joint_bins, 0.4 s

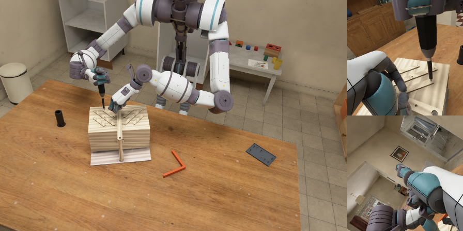R joints 23 45 -6 113 132 -52 17, 551 -174 383, -34 94 9, 94 34 6, 0, tips 84 117 98, 32 50 82, 7 44 70. L joints 63 21 -61 116 31 -81 58, 588 -155 202, -9 -24 -97, -94 35 0, 0, tips 24 -46 133, 27 -70 135, 9 -55 92. Torso joints 516. Base. Camera 1587 381 1150, -74 -17 -65, -29 95 8

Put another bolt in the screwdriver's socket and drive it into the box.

127 128 128 128 128 128 127 0 128 128 128 128 128 128 128 128 128 128 128 128 128 128 128 128 0 128 128 128 128 128 128 128 128 128 128 128 128 128
